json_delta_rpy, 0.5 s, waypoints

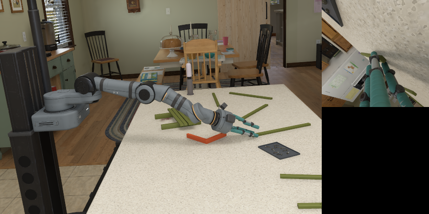R 962 -39 23, 86 26 -43, -41 -13 -90, 30. Base. Camera 715 -1694 631, -10 96 -27, 99 8 -8

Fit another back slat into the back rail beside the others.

{"arm": {"position": {"x": -0.3, "y": 0.5, "z": -3.2}, "rotation": {"roll": -0.1, "pitch": 0.0, "yaw": -0.1}, "grip": 0.00}, "base": {"forward": 0.0, "left": 0.2, "turn_left": 0.0}}
